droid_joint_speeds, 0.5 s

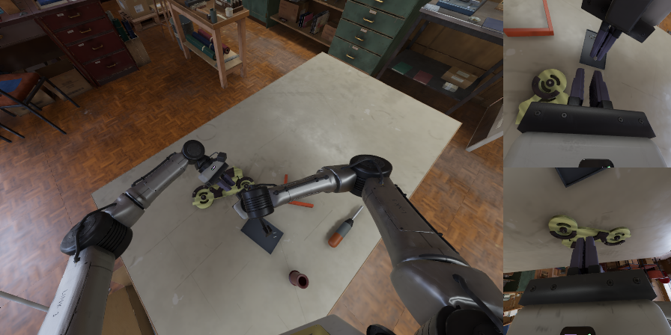R joints 59 30 -88 125 42 -85 66, 396 -40 131, 31 17 -94, -47 88 0, 2. L joints 61 19 -77 71 123 -87 -89, 470 -1 151, -67 -54 -51, -67 74 10, 13. Torso joints 363. Base. Head -16 62. Camera 222 -18 733, 45 -13 -88, -27 -96 0

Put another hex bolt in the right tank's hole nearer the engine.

[0.02, 0.00, -0.01, 0.00, -0.02, 0.01, -0.06, 1.00, -0.06, -0.11, 0.01, -0.04, 0.16, -0.22, -0.29, 0.86, -0.001, 0.000, 0.000, 0.000, 0.00, 0.00]
